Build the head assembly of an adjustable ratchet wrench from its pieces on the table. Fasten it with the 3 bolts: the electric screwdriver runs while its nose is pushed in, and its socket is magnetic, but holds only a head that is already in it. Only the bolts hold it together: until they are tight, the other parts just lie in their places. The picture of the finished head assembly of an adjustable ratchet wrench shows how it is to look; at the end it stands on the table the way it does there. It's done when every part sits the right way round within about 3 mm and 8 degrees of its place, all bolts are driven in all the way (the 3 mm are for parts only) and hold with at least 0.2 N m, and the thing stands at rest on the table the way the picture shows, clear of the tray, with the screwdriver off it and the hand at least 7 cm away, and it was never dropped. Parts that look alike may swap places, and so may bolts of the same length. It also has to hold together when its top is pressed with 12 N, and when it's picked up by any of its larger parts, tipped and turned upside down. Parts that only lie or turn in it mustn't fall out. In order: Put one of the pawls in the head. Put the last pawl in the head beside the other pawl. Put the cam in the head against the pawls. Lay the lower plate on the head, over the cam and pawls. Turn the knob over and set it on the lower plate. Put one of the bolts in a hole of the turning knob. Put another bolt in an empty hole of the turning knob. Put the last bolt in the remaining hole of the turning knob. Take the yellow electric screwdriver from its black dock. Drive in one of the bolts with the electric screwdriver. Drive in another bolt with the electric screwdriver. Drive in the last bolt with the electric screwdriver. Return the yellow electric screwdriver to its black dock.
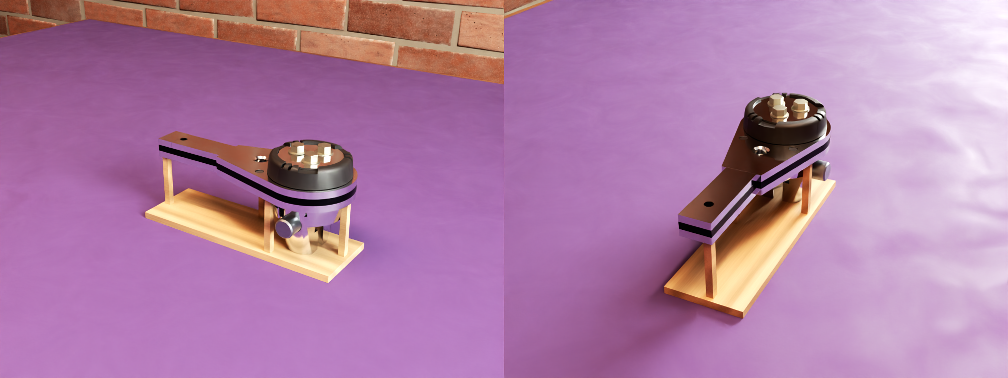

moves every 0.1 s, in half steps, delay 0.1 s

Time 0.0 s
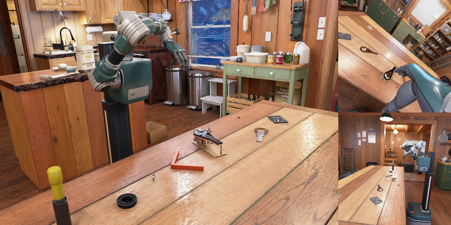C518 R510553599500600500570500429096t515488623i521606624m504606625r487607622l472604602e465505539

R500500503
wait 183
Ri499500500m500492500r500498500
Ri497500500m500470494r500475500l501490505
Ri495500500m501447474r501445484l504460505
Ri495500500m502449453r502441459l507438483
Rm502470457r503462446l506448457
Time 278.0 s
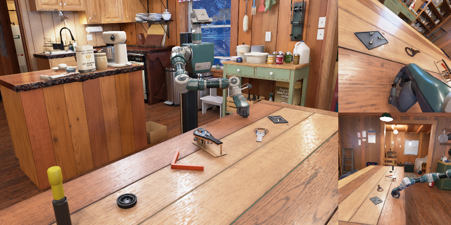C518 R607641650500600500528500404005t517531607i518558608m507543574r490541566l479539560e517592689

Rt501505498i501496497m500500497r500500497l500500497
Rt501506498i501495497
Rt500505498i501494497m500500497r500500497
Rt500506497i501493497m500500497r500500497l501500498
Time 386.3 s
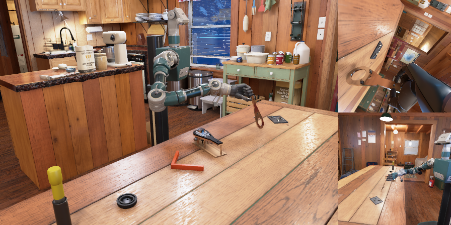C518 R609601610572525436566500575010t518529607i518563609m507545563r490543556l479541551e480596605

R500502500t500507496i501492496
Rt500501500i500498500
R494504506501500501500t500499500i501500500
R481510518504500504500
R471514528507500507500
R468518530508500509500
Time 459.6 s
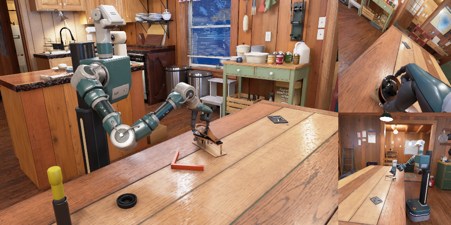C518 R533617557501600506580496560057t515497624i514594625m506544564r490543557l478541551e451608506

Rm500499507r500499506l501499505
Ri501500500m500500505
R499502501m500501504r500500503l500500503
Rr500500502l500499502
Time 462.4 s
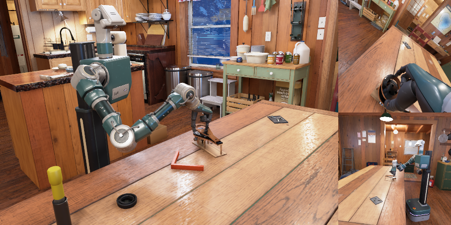C518 R533617557500600506579496561046t515505624i515589625m507544567r491540560l479540554e450608506

Rm500500497r500501497l500501498
Rm500500497l500501498
hold
Rm500501498r499501499l500501499
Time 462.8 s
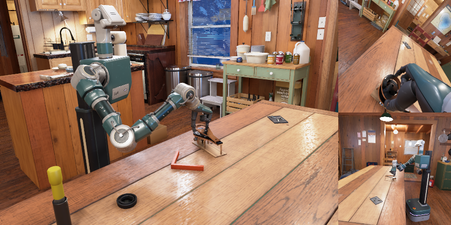C518 R533617557500600506579496561047t515505624i515589625m507545563r490542557l478542551e450608506

Rr499501499
hold
Rr500501499
hold
hold
hold
hold
hold
hold
hold
hold
hold
hold
hold
hold
hold
Rt500511500
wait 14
R497498500500496500500t501511500
R496498498501494501500
R496496496503492500500
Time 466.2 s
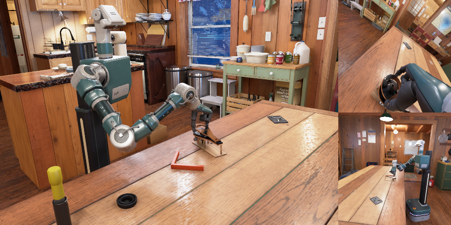C518 R533617557499600507578496563047t515505624i515589625m507545563r490543556l478542551e450608506

R499496496503492500500
R500498494499496499500t500511500
R502500496
R501502499496500498500
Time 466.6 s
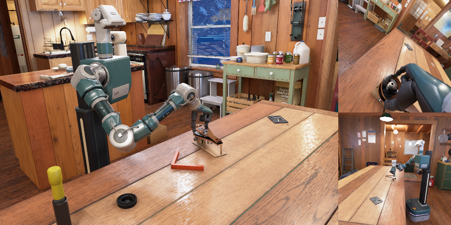C518 R533617555500600507576495565047t515505624i515589625m507545563r490543556l478542551e450608505

hold
R499498501
R499498501
hold
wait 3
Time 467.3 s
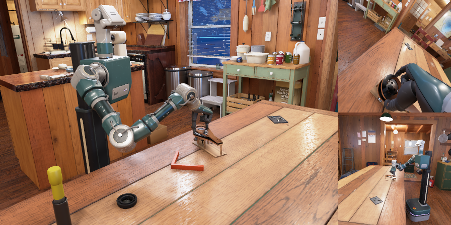C518 R533618555500600506576496565047t515505624i515589625m507545563r490543556l478542551e450608505

hold
hold
hold
hold
hold
hold
hold
hold
hold
hold
hold
Ri500488500
hold
hold
hold
Rt500511500
hold
hold
hold
hold
Rt499511500
hold
hold
Rt500511500
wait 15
R500500503499500499500
R500502503
R500504500496500498500
R500504500
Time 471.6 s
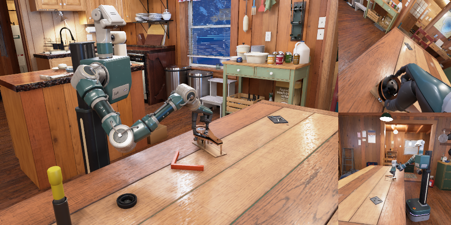C518 R533619555501600505576496565047t514505624i515589625m507545563r490543556l478542551e450608505

hold
hold
R501500501499500499500
hold
hold
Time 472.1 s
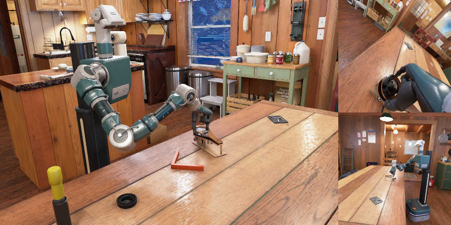C518 R533619555502600503576496565047t514505624i515589625m507545563r490543556l478542551e450608505

hold
R499498501
hold
R500500500
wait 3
R500500500497500500500
hold
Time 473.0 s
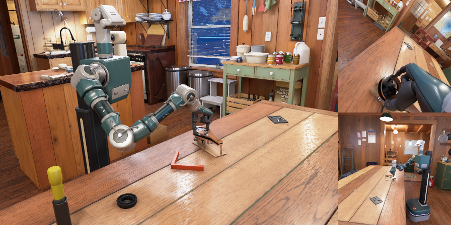C518 R533619554502600503576497565047t515505624i515589625m507545563r490543556l478542551e450608505

Ri501488500
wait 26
R500500503
hold
R498500504499500499500
R498502504497500497500
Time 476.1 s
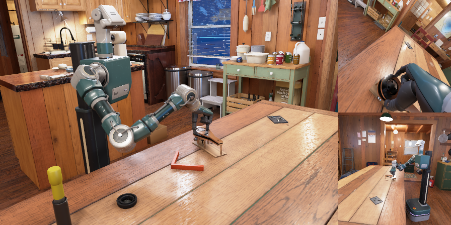C518 R533619554502600502576497565047t515505624i516589625m507545563r490543556l478542551e450608505

R498502504
R500502506496500498500
R500502508494500497500
R498502507492500494500i500489500
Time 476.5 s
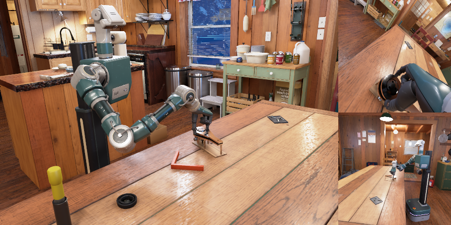C518 R533620555504600499576498565047t515505624i516588625m507545563r490543556l478542551e450608505

R497504506489500494500
R496506507487500493500
R496504507489500494500
R496504507493500496500
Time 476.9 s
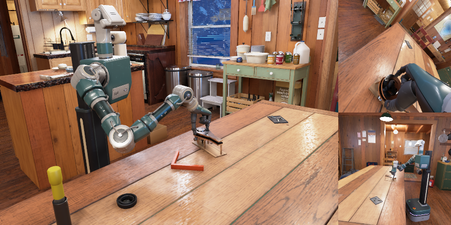C518 R533621555509599491576499565047t514505624i515588625m507545563r490543556l478542551e449608505

R498502504496500498500t501512500
R497502503
R498502504
R500502506t502512500
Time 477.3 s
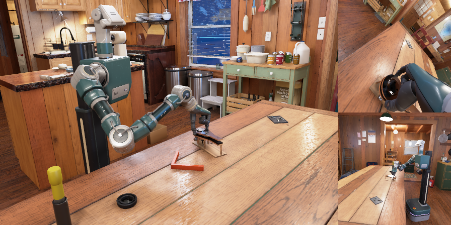C518 R533622556509599489576500565047t514505624i515588625m507545563r490543556l478542551e449608505

hold
hold
hold
hold
hold
hold
Rt503512500
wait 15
Rt503512500
hold
hold
hold
Ri500491500
hold
hold
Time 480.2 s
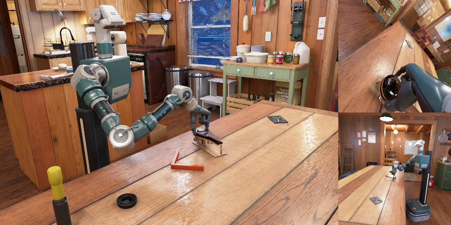C518 R533622556509599489576500565048t514504624i515588625m507545563r490543556l478542551e449608505

Rt503513500
hold
hold
R498498504
R497498503t502512500
hold
R498496504t502512500
R500496506i501490500
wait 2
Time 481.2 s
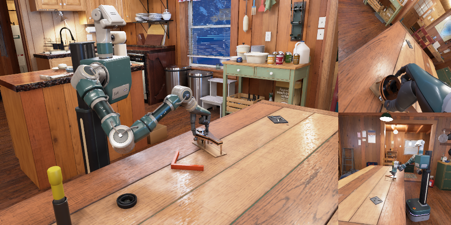C518 R533622556509599489576500565047t515504624i514588625m507545563r490543556l478542551e449609505

hold
R497498506
hold
Rt502512500
hold
hold
hold
hold
hold
hold
hold
hold
hold
hold
hold
hold
hold
hold
hold
hold
Rt502512500
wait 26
R500498503501500501500
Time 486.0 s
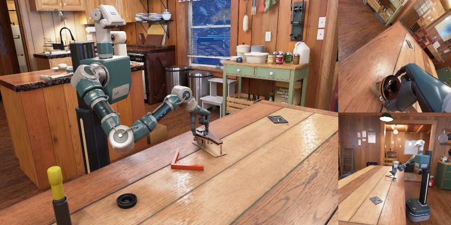C518 R533622556509599489576500565047t514504624i514588625m507545563r490543556l478542551e449609505

R501498501504500502500
R501498501506500503500
R501498499506500503500
R503498497506500503500
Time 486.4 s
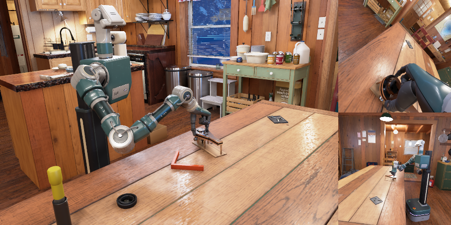C518 R533622556507599493576499565047t515504624i515588625m507545563r490543556l478542551e449609505

R501498499506500503500
R501498499506500503500
Rt500506500i500495500
R500498500t499500500i499500500
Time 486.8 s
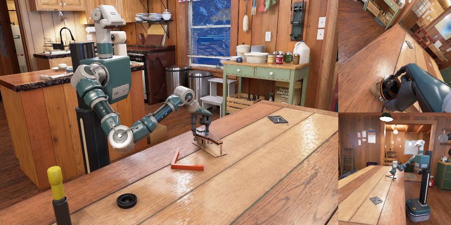C518 R533622555505600497575498566048t516504624i515588625m507545563r490543556l478542551e449609505

Rt500499500i500501500
Rt500498500i500502500
Rt500498500i500502500
Rt500497500i500503500
Rt499494500i500507500m500499504r500500503l500498502
Rm500499506r500499504l501498503
Rm500500507r500498507l501498506
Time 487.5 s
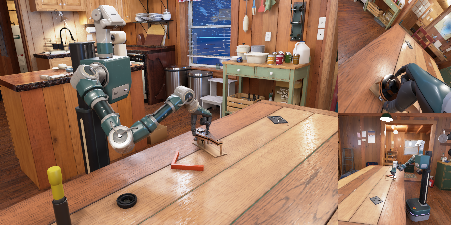C518 R533622555505600497576498565057t515498624i515595625m507544565r490542557l478541552e449609505

Rm500500506
R500496503t500498500i500502500m500500505r500501503l500499503
R499492501m500499504r500500502l500500502
R501486499r500500502l500500502
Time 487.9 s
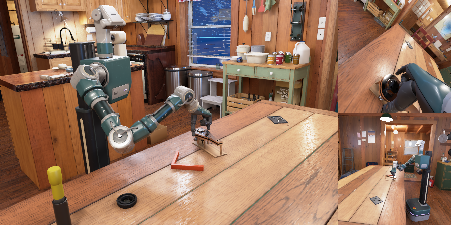C518 R533621555505600497576498565062t515495624i515599625m507544572r490541563l479539557e449608505

R506478492
R509474483499500499500r500499501
R512474472r500499501
R514478471
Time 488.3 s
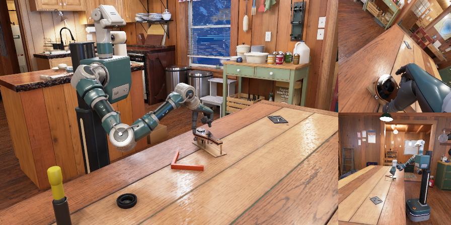C518 R535617552506600496576498565063t515494624i515600625m507543574r490541565l479539559e451605503

R512484481499500499500
R507492490
R501496499
hold
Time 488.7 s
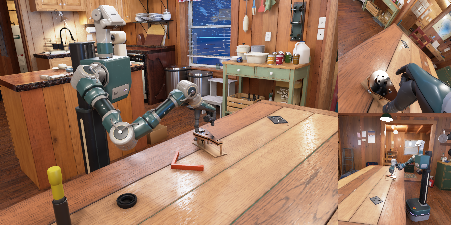C518 R537614547506600496576498565063t515494624i515600625m507543574r490540566l479539559e452604502

hold
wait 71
R499498501499502501500
R494496497499504501500
R490492490500506500500
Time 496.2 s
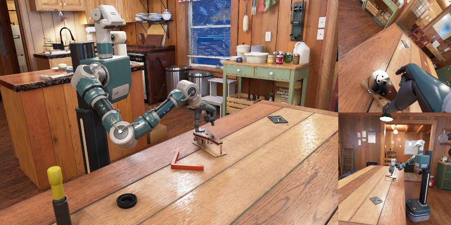C518 R537614547506600495576499565063t515494624i515600625m507543574r490540566l479539559e452603502

R479490475503512500500
R468486461504518504500
R455482444506524506500
R447480432507528504500
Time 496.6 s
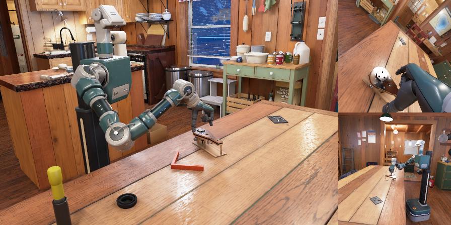C518 R532611541504600497583498556063t515494624i515600625m507543574r490540566l479539559e445604497

R441484426507530504500
R441486426508532506500
R443490425508534506500
R441496421507534504500
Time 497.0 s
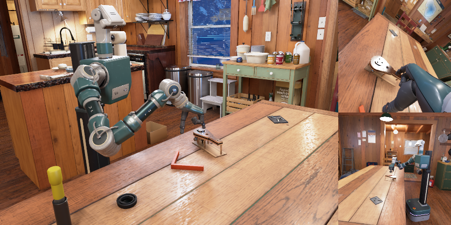C518 R519608525501600503593498535063t515494624i515600625m507543574r490540566l479539559e430604488

R438500421508534503500
R437502422508532503500
R440502425508532503500
R442498428508534503500
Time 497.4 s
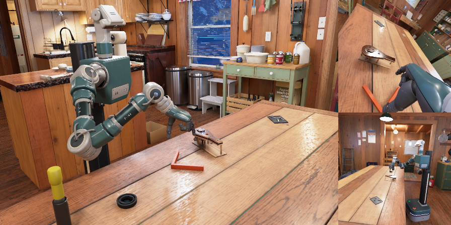C518 R506608507500600509599499511063t515494624i515600625m507543574r490540566l479539559e411603483

R444498424510534502500e421490489
R446498419508534500500
R444500418508532500500
R440502419508532500500
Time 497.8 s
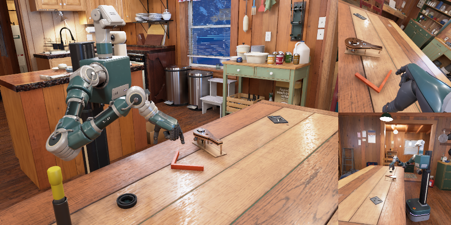C518 R494608490503599516599499485063t515494624i515600625m507543574r490540566l479539559e394600481

R440502419510534499500e425488508
R440502419509534497500
R438504421507534499500
R438508423507532499500
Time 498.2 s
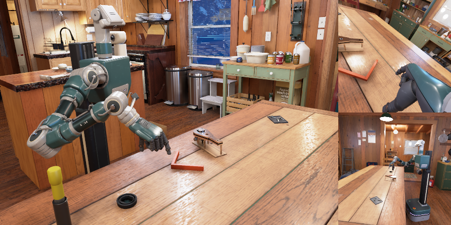C518 R481609473510597522592499461063t515494624i515600625m507543574r490540566l479539559e379598484

R438518429506532497500
R441528435506530497500
R446538438506528497500
R454546439506526497500
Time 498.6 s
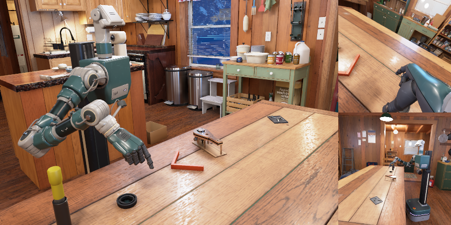C518 R468613457517596524581500441063t515494624i515600625m507543574r490540566l479539559e370602491

R462546448504522496500
R468538461503518497500
R477526475501512499500
R486516485500508500500
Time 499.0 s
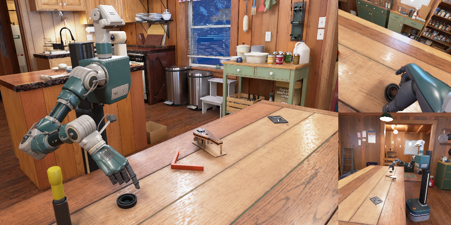C518 R460622447523594524571501430063t515494624i515600625m507543574r490540566l479539559e368607496

R493508496
hold
hold
hold
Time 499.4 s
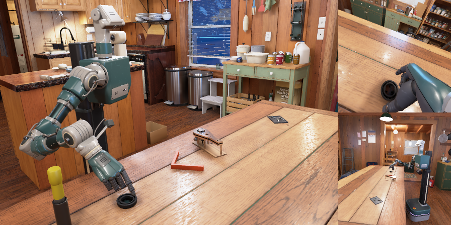C518 R459624445524594524569501428063t515494624i515600625m507543574r490540566l479539559e367607496

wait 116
R500500500502500496500t500503501i500497501
R499506496507500490500t501508502i501493502m500500499r500500499l500500499
R496516493517502481500t501512502i501489502m500500497r500500497l500500497
R496526490529502470500t500511501i500490501l501500497
